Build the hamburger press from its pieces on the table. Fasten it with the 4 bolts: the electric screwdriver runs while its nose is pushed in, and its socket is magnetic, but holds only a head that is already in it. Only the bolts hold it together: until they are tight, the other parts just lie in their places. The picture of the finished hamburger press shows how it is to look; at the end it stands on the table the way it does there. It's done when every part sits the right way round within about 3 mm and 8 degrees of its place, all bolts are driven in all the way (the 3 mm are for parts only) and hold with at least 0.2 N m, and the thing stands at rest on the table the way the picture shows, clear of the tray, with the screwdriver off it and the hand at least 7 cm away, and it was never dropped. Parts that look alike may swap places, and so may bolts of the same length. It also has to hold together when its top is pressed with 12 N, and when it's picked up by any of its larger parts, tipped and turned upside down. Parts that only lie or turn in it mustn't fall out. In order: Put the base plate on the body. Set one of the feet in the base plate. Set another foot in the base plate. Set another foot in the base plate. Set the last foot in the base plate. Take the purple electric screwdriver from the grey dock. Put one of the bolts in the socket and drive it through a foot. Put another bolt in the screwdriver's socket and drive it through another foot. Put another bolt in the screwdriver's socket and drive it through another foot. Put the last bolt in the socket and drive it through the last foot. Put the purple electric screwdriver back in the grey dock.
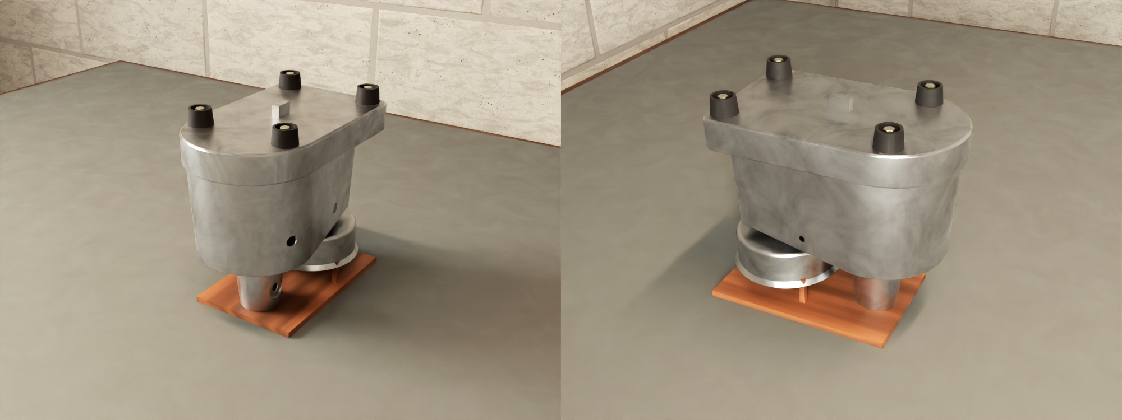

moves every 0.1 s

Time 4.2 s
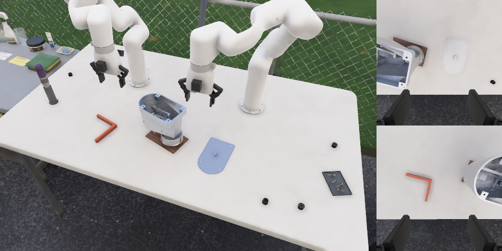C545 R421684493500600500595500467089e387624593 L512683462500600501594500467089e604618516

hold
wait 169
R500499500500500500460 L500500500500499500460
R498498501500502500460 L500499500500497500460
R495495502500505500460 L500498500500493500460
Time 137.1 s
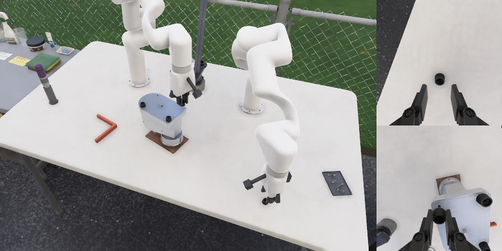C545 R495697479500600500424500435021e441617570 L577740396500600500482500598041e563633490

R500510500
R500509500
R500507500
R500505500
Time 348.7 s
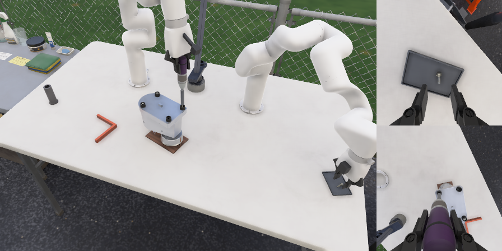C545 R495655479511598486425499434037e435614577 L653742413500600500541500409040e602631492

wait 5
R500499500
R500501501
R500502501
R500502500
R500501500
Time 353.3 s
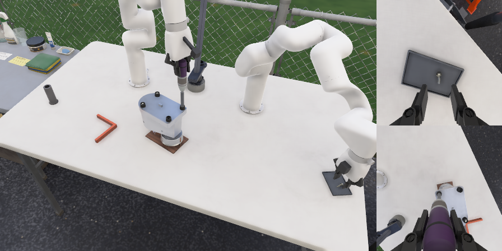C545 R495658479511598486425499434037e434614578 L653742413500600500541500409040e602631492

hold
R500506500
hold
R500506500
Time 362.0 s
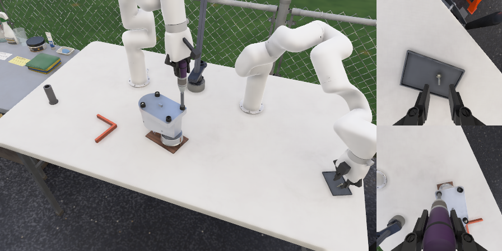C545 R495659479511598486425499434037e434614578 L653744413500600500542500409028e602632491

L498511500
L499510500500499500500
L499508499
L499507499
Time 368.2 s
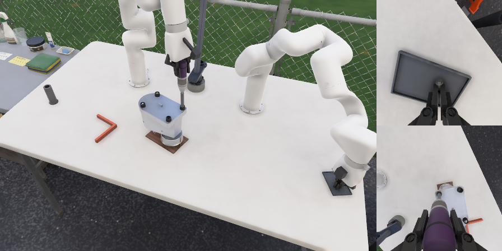C545 R495659479511598486425499434037e434614578 L652750413500600500543500410004e603634488

R500500500 L500494500
R500495500 L500487499500501500500
R501489500500500499500 L499479498500505499500
R498482500499499498500 L494473498501510498500
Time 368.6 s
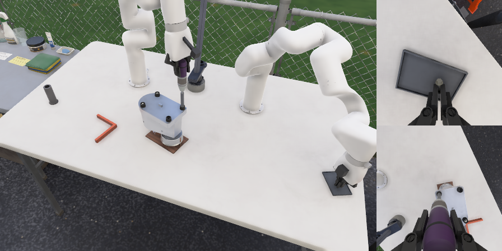C545 R495658479511598486425499434037e434614578 L652745413500600500540500409004e602632490

R493473501497496496500 L486468499501516497500
R483474501494494495500 L477464498501521496500
R471477501493493493500 L467463499501524495500
R463478503492492491500 L458465499502526494500
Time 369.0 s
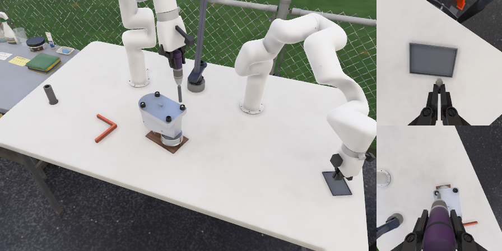C545 R489648479519596481430500429037e432613585 L644731412506600500514500401004e596625498

R457481504491491491500 L455470501501526494500
R456487505492491491500 L454473502500525495500
R455491504493491490500 L454476504500524495500
R452493503493491490500 L451477504499524495500
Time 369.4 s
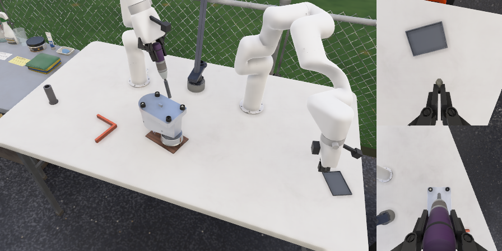C545 R471642481535590474440500420037e428613599 L625720413514599497478500402004e589618509

R451495504492491490500 L449479504499525495500
R453497506493491489500 L451481506498524496500
R455499505494491489500e496501508 L450482507498524496500
R459500503494491490500 L451483508497523496500
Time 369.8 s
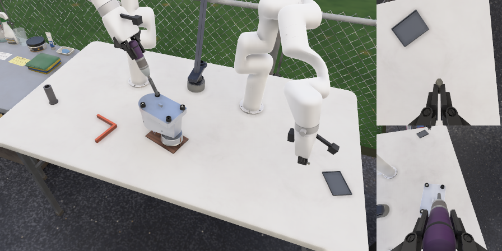C545 R452641483552580471451500413037e425614605 L604711416518598489446500416004e585614521

R463501503495491490500 L449484508497524496500
R467503502496492490500 L449483509497524497500
R475505502496493491500 L448485512497524497500
R482505501496494492500 L448485513496524498500
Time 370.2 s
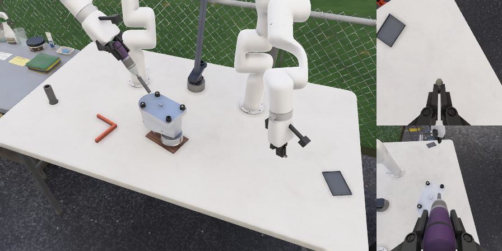C545 R438643484565570472461500408037e424613603 L583705420517596478420501440004e583612533

R490505500498495494500 L450487513496523498500
R495505499499496495500 L450486514496523498500
R499504499499497497500 L447487516495524498500
R500503500499499498500 L449488518495524499500
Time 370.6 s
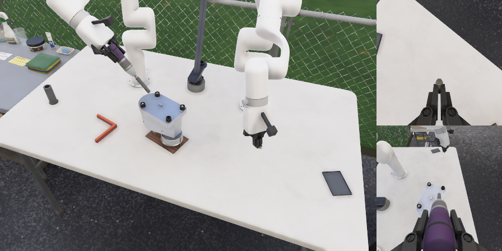C545 R435645484572565475467500406037e423613600 L562699426511594467405501470004e583613543

L451489519496524500500
R500499500499500499500 L451489520496523500500
R500499500 L450489520495523500500
L449491521495524501500
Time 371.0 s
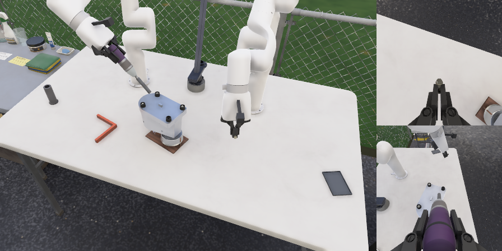C545 R436645484572564474467499406037e423613600 L541695434499591459400501504004e585614551

L450491521495524501500
L450492524495525502500
L449492525495524502500
L451492524496524503500
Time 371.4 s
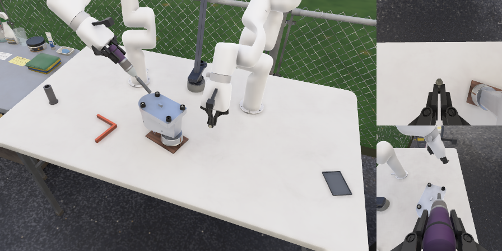C545 R436645484572564474467499406037e423613600 L521691443483588455407501537004e589614554

L450492524496525503500
L454492524496525503500
L454493526496525504500
L454493527496525505500
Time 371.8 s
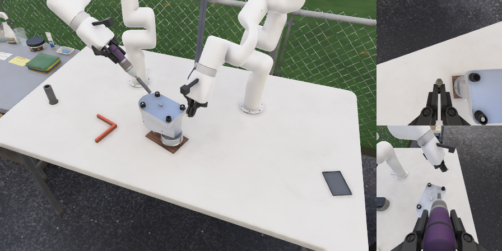C545 R436645484572564474467499406037e423613600 L500688454464584460426501568004e593614550

L455495527497525505500
L456496528497526505500
L460497527498526505500
L465499525498524505500
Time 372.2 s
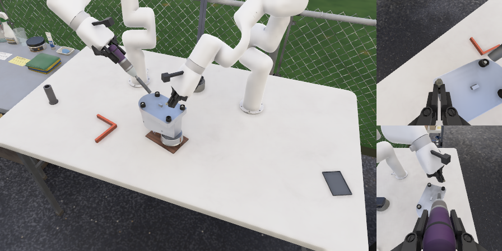C545 R436645484572564474467499406037e423613601 L483686465446580473456500590004e593613543

L471500521498521505500
L477502517499519504500
L484501511499516503500
L490501507500512503500
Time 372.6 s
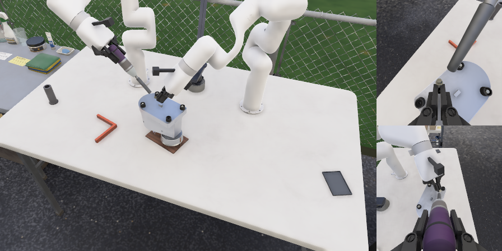C545 R436645484572564474467499406037e423613601 L473686472436576488482501598004e591613536

L494502504500508502500
L497502502500505501500
hold
L500500500500501500500
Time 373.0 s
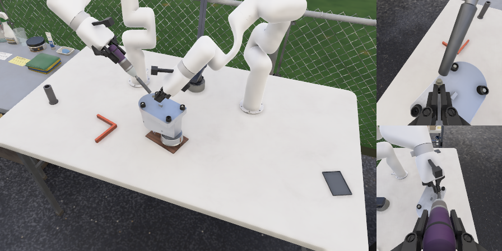C545 R436645484572564474467499406037e423613600 L471687474434575493490500599004e590613534

hold
hold
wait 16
L499499500
L498497500
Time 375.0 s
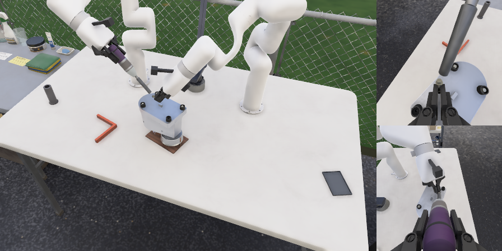C545 R436645484572564474467499406037e423613600 L471687473434575493490500600004e590613534

L498495500
L498494500
L497494501
L497493502
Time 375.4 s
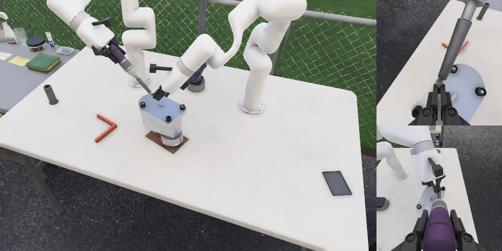C545 R436645484572564474467499406037e423613600 L470684474434575493490500600004e590613535

L497495501
L497495500
L497497502
L498496503
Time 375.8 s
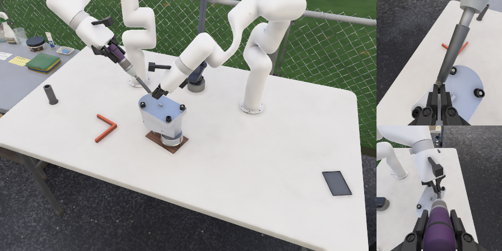C545 R436645484572564474467499406037e423613600 L469683474434575493490500600004e590613535

L499497504
L499497504
L499497502500504501500
L499497499500514501500
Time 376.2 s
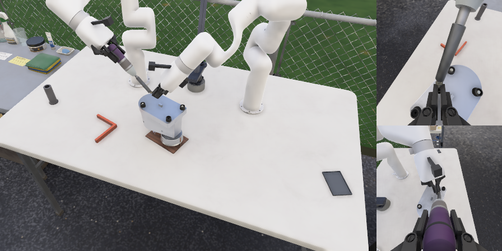C545 R435645484573564475467500405037e423613600 L469683475434575496494500600004e591613535

L499497497500521501500
L498497496500523501500
L497498497500521501500
L497497496500519501500
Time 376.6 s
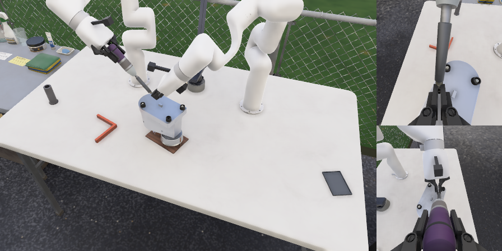C545 R436645484573564474467499406037e423613600 L469683473435575516524501597004e585613531

L498497497500514501500
hold
L499498500501502500500
L499498500
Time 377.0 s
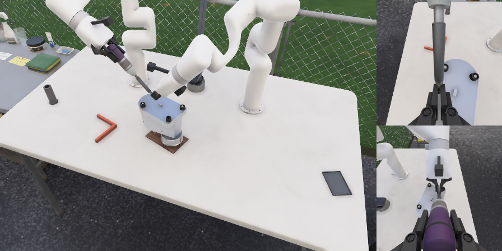C545 R435645484573564474467499406037e423613600 L468683472437575522533500594004e581613530

hold
L499498500500500501500
hold
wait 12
R502502500503503499500
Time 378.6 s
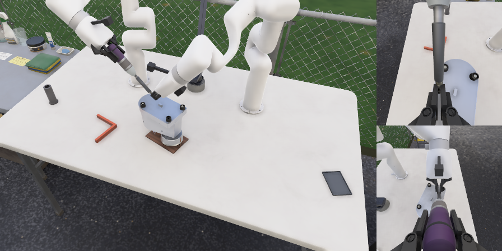C545 R435645484573564474467499406037e423613600 L468683472437575522534500594004e581613530

R502502500507508498500
R502502500510512497500
R502503499512514496500
R502503499512514496500
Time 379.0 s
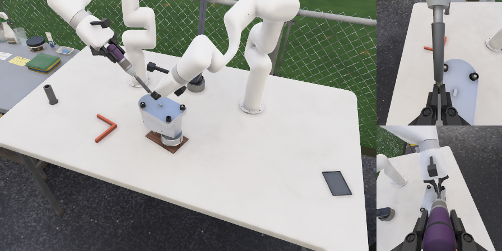C545 R435645483571564471451514414037e423613602 L468683472437575522534500594004e581613530

R502502500512514496500
R502502501511514496500
R502503500511514496500
R502502500512514496500
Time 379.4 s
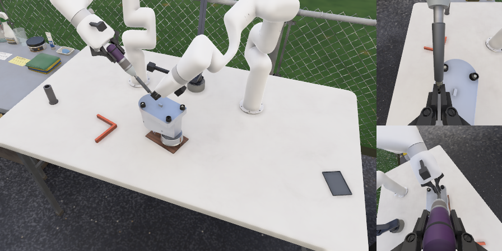C545 R435645483568565467437530428037e424614605 L468683472437575522534500594004e581613530

R502502500512514496500
R502503500511514496500
R502503500511514496500
R502502500512514496500
